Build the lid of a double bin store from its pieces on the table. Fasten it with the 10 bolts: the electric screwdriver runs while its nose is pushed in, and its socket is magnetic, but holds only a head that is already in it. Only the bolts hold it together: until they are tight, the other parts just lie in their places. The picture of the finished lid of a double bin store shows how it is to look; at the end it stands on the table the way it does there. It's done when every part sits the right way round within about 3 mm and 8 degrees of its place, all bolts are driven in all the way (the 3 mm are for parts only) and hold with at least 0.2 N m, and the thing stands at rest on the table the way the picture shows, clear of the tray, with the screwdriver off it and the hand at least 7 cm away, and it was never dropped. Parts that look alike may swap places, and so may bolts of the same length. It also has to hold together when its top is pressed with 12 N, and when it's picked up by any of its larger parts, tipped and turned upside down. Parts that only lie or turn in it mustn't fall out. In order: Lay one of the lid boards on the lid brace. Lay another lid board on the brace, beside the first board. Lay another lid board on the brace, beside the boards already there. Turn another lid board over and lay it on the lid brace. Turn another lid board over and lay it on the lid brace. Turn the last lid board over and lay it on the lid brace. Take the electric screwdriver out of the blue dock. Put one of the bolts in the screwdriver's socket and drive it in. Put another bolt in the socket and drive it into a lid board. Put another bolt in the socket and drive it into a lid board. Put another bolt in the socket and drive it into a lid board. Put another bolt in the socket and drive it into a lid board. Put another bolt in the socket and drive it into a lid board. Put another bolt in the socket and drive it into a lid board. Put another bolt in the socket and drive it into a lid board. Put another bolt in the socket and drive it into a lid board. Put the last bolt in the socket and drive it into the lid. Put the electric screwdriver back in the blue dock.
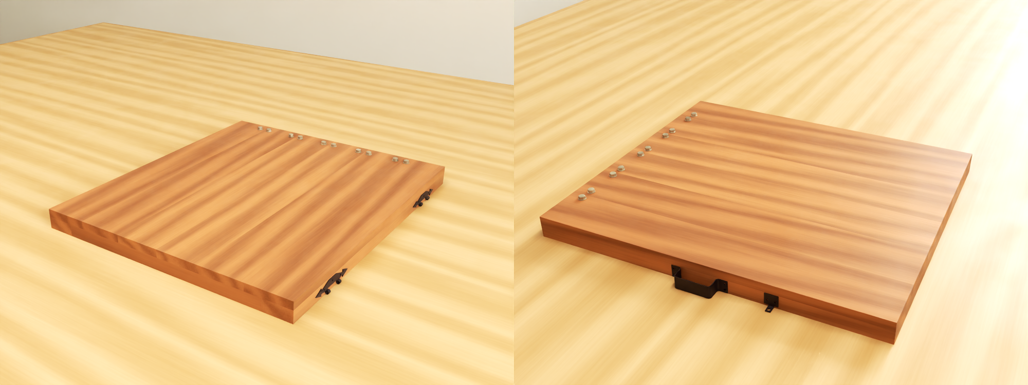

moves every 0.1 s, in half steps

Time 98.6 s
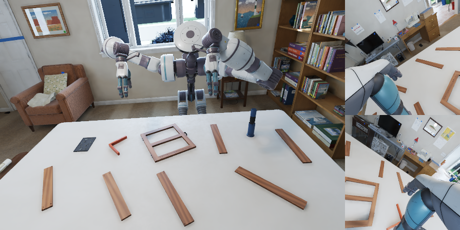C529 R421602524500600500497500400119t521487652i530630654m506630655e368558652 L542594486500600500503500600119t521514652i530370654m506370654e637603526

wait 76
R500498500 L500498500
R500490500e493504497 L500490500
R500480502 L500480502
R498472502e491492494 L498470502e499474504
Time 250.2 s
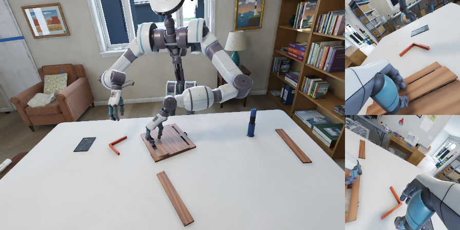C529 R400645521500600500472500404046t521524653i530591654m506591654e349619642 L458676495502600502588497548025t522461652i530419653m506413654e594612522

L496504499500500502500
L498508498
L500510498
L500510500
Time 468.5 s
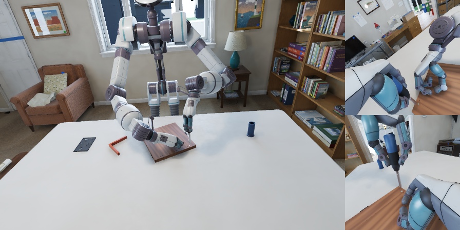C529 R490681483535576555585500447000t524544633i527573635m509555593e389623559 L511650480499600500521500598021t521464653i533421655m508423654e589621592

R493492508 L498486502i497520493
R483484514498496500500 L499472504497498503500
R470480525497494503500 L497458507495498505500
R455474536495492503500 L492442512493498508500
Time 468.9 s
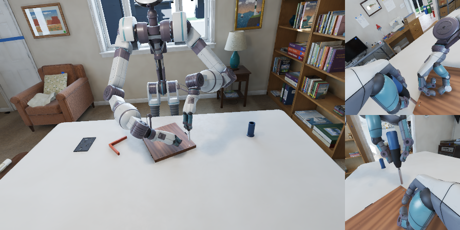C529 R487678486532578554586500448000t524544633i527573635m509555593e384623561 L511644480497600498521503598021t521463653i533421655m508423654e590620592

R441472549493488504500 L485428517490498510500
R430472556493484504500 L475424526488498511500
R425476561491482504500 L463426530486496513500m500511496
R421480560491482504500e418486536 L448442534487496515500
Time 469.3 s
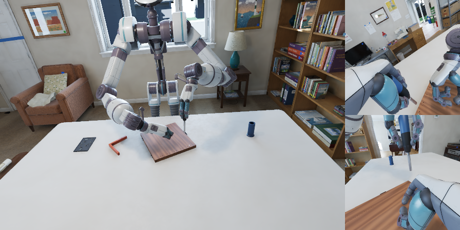C529 R472673498524582551591499458000t524544633i527573635m509555593e367623569 L505629485488599489518513598021t521463653i533421655m509423654e591621595

R416484559491482504500 L434460536487496515500
R414488557493482504500 L426482538486498513500
R414490555493482504500 L422500539484498514500
R413490551491482504500 L426522538484496514500
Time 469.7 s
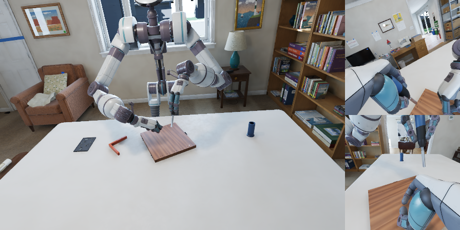C529 R454670510516587547595499469000t524544633i527573635m509555593e350619578 L489624492478595478513526596021t521463653i533421655m509423654e583629600

R410492550491482504500 L432540537486496513500
R407494544491484504500 L443552532488498513500e462542569
R404494541492484502500 L455562528488498513500
R403494535492482502500 L470560521490498510500
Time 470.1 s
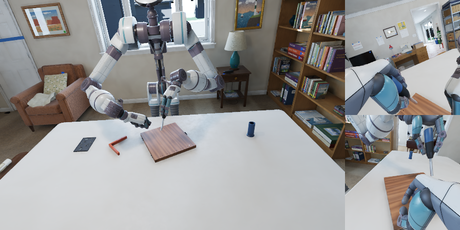C529 R433668520508591541598500481000t524544633i527573635m509555593e335613588 L476634499470590468508535593021t521463653i533421655m509423654e573639614

R402496531490482502500 L481554514493498506500
R401496523490482502500e444458534 L491538508497498503500e493508534
R399498517490482502500 L495524505498500502500
R398500511490482502500 L498512502
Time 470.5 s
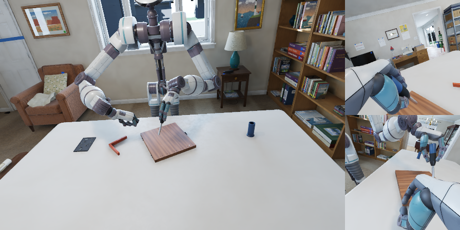C529 R412668525502594533600500494000t524544633i527573635m509555593e323605596 L473643501467588465506539592021t521463653i533421655m509423654e571641623

R398502509490484500500
R398500501490484500500
R397502495490482500500
R400506491490482500500
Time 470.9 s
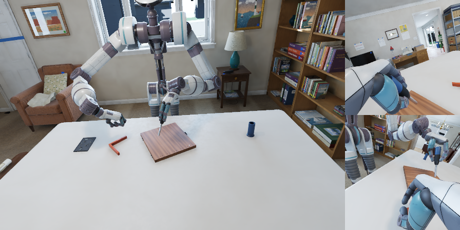C529 R389668525499597525600499507000t524544633i527573635m509555593e315597603 L473644501467588465506539592021t521463653i533421655m509423654e571641623

R401508484490484500500
R404508479490484500500
R405508475488484501500e487478497
R406510471488482501500
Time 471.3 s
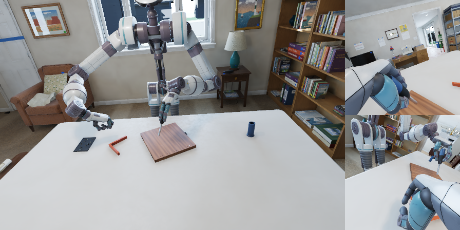C529 R368670520498599516598499519000t524544633i527573635m509555593e311592605 L473644501467588465506539592021t521463653i533421655m509423654e571642623

R405512465490482500500
R406516463489484498500 L500498500498500500500
R410520460487484499500
R416526461489484498500 L500500500
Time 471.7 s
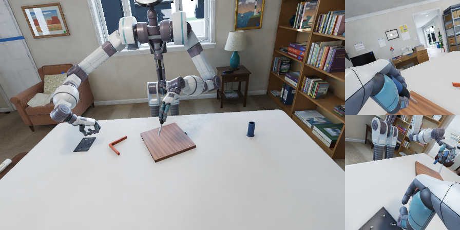C529 R347674512499600507595499531000t524544633i527573635m509555593e312592601 L473644501467587464506540592021t521463653i533421655m509423654e571642624

R422530459490486500500
R435534465492488500500
R449530472494490501500
R466524483495494503500
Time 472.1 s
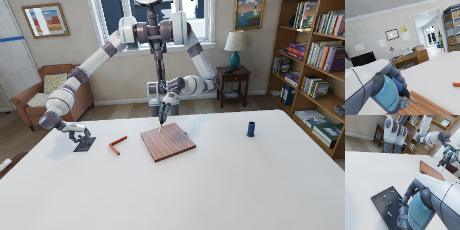C529 R333680504501600501592499540000t524544633i527573635m509555593e317594593 L473644501467587464506539592021t521463653i533421655m509423654e570642624

R481516490497496503500
R493508495
hold
hold
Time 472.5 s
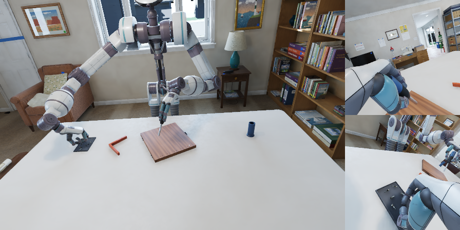C529 R330682503500600500591500542000t524544633i527573635m509555593e318595591 L473644501467587464506540592021t521463653i533421655m509423654e570642624

hold
hold
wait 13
Lt504469489
hold
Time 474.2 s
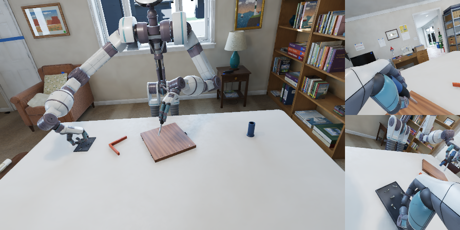C529 R330682503500600500591500542000t524544633i527573635m509555593e318595591 L473644501467587464506540592021t521463653i533421655m509423654e570642624

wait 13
Lt503469489
hold
hold
hold
R498500502
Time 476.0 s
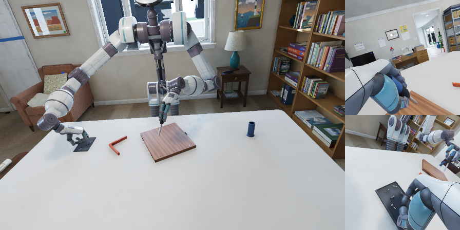C529 R330682503500600500591500542000t524544633i527573635m509555593e318595591 L473644501467587464506540592021t522463653i533421655m509423654e570642624

R497502505
R496504509
R494504511
R494504511
